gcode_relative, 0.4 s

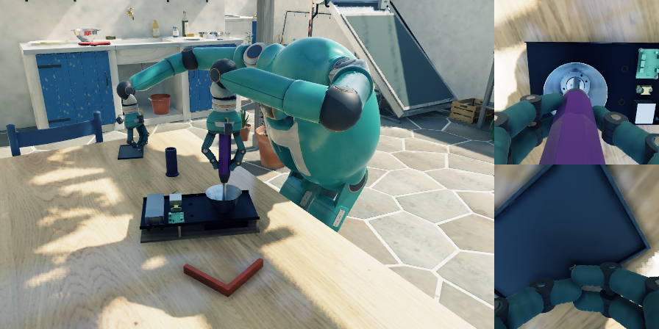R 482 -475 15, -9 14 -99, -78 -62 -1, 0, tips 0 -5 128, 12 4 130, -12 4 130. L 444 181 180, 2 1 -100, 92 -40 2, 22, tips 0 20 145, 12 -20 146, -12 -19 146. Base. Camera 892 1031 590, -48 -78 -39, -86 52 1

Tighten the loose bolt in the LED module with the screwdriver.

T1 G91 G1 X0.0 Y0.0 Z0.0 A0.0 B0.0 C0.0 S0.5
T2 G91 G1 X0.2 Y0.5 Z-1.1 A0.0 B0.0 C0.0 S7.0
